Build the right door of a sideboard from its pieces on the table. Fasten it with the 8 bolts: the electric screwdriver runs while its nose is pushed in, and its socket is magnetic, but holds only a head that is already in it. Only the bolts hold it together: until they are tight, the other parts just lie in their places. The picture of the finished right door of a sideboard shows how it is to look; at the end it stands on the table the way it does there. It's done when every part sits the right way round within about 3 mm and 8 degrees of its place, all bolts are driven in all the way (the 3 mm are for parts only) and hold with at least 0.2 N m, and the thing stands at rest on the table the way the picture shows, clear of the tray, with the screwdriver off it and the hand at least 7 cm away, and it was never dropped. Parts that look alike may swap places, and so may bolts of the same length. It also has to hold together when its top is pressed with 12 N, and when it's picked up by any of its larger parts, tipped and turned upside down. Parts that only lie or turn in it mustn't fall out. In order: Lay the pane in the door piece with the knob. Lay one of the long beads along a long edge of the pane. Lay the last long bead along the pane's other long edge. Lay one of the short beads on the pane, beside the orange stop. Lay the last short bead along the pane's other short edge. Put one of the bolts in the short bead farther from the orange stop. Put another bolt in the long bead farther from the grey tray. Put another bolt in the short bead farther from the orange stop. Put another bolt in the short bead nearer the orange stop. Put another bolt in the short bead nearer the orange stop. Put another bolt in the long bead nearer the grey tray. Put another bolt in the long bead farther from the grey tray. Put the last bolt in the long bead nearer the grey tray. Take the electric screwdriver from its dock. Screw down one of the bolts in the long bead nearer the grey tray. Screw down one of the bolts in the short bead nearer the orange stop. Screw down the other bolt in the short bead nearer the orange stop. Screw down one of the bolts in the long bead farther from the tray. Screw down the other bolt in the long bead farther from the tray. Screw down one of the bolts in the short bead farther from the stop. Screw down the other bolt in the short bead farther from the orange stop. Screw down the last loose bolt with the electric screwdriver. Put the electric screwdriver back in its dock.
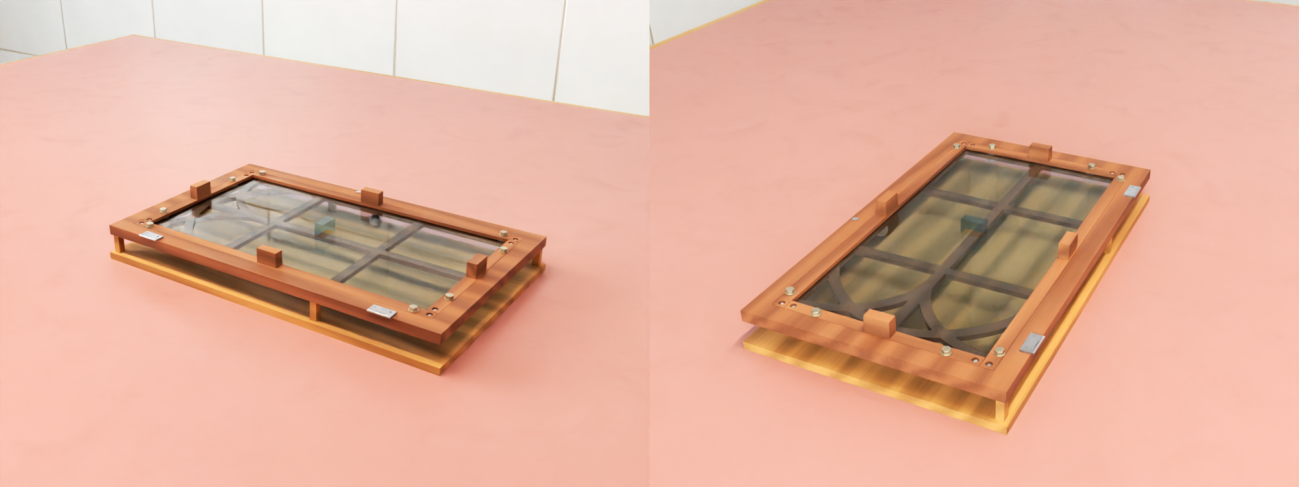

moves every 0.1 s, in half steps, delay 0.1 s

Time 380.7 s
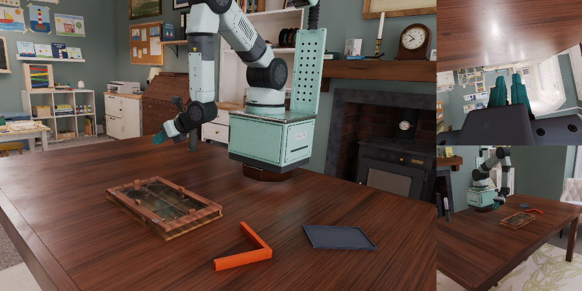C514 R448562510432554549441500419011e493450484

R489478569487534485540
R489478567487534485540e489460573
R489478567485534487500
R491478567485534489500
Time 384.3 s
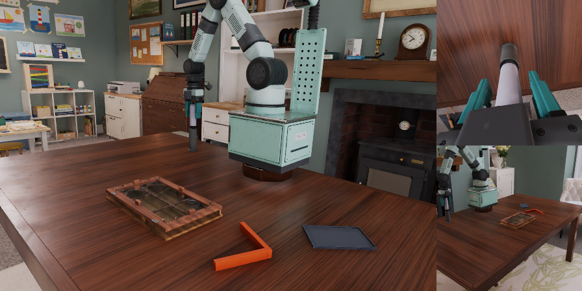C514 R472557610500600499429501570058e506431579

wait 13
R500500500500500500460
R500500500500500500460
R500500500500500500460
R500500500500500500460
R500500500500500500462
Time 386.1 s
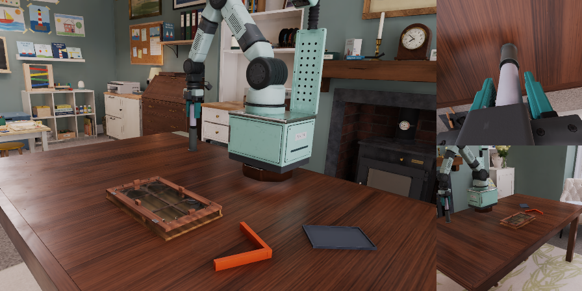C514 R472557610500600499429500570038e506431578

hold
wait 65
R500494500
R500480500
R500458500
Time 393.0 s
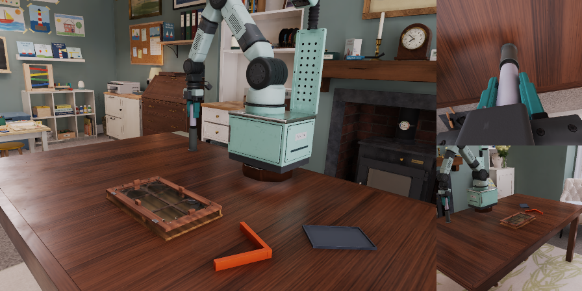C514 R472557610500600499429501570031e506431578

R500434500
R500418498
R500402500
R498396496
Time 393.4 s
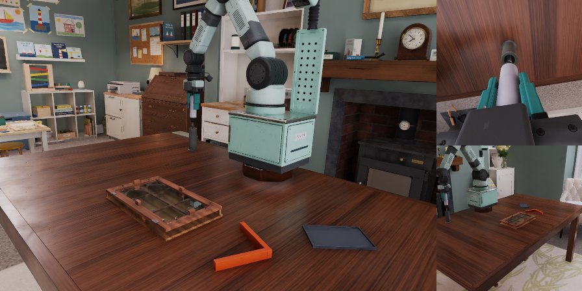C514 R472547610500600499429500570031e512425572

R493398484
R483414463
R471450434
R464486412
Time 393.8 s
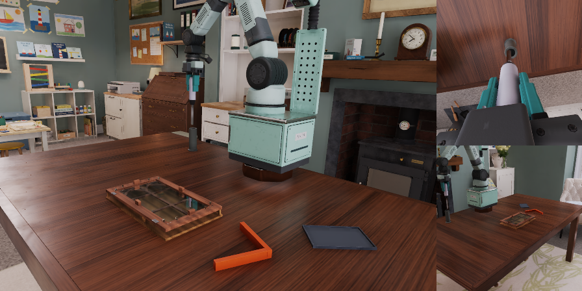C514 R471526608500600500429500570031e520418562

R461504403
R458506397
R459506399
R459506401e491500481
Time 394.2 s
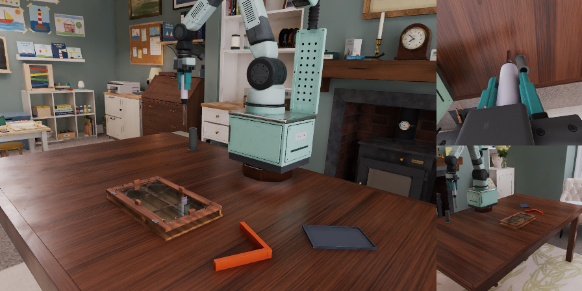C514 R463523587500600500429500570031e520416554

R461508401
R462508396
R465508398
R464508394
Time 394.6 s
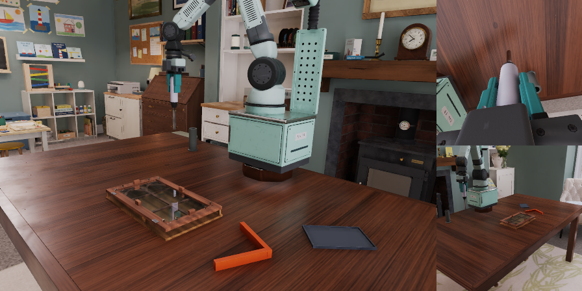C514 R455525566500600500429500570031e517416550

R470508394
R478508395
R486510393
R492510392
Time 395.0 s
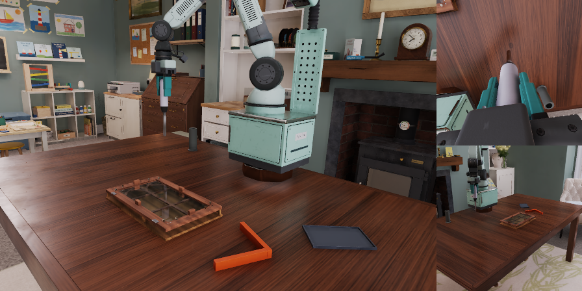C514 R449527543500600500429500570031e512418544

R500508394
R508508395
R516508393
R525506396
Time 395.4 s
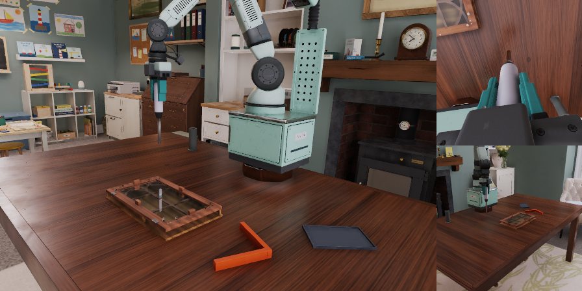C514 R448529521500600500429500570031e509419537

R533506397
R539508401
R545508403
R553508404
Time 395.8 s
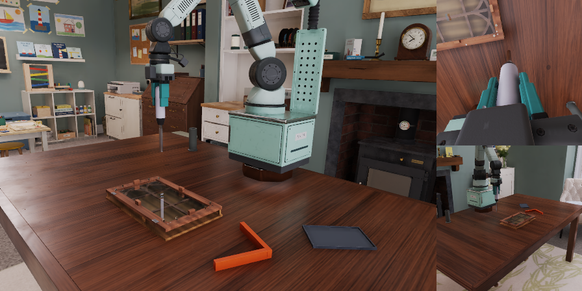C514 R455531499500600500429500570031e509419529

R558506410
R562506411e506504468
R564508411
R566510413
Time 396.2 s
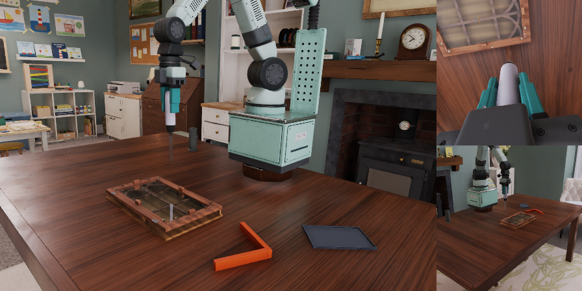C514 R467533480500600500429500570031e510420522

R568508411
R564508415500500500500
R564508415
R566510417
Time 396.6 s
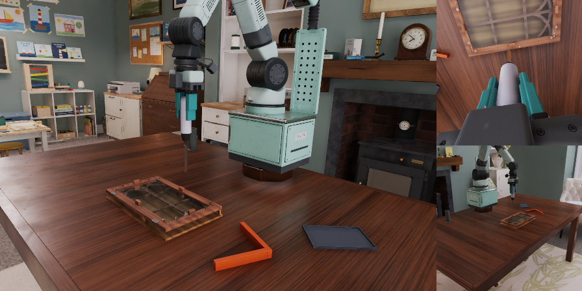C514 R479535463500600500429500570031e512421513

R559514426
R550522436
R537530453
R526536470
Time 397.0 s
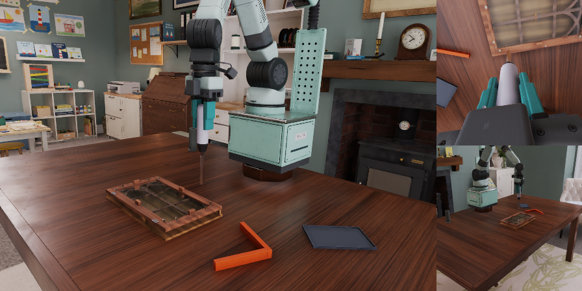C514 R493539446500600500429500570031e513425502

R511532487
R504524496
R500512500
hold
